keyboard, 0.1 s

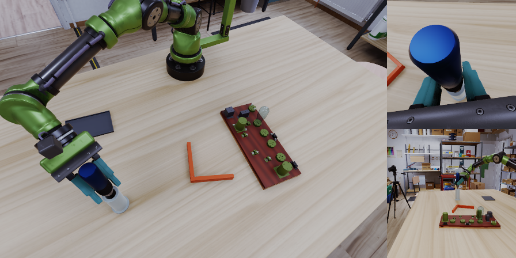R -159 434 132, 59 65 -48, -63 -1 -78, 36. Camera 588, 6 83 56, 100 -7 0

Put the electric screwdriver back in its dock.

> x36
